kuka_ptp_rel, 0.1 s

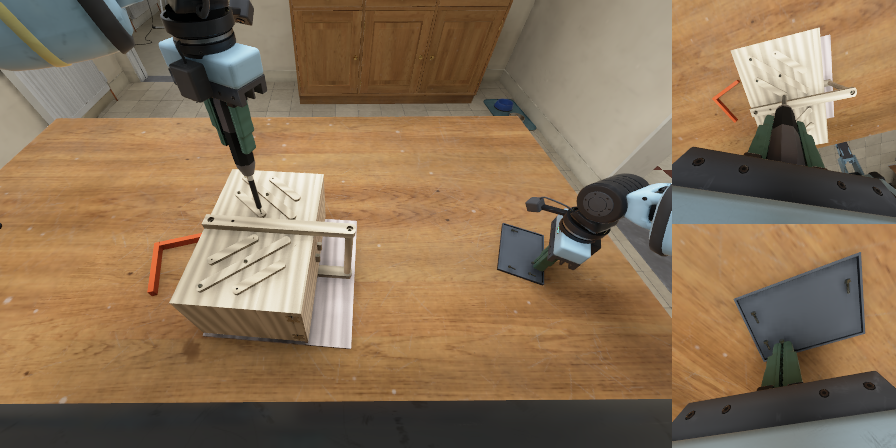R joints 114 61 -120 84 93 -60 142, 497 -460 26, -1 0 -100, 87 -50 -1, 2. L joints 128 29 -86 88 -78 101 30, 526 140 331, -1 0 -100, -51 -86 0, 29. Torso joints 428. Base. Camera 178 0 571, 62 0 -78, -1 -100 0

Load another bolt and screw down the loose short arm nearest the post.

R: GRIP(0.1)
L: PTP_REL {A1 -0.19, A2 0.08, A3 -0.07, A4 0.15, A5 -0.15, A6 -0.18, A7 0.02}
L: GRIP(0.2)
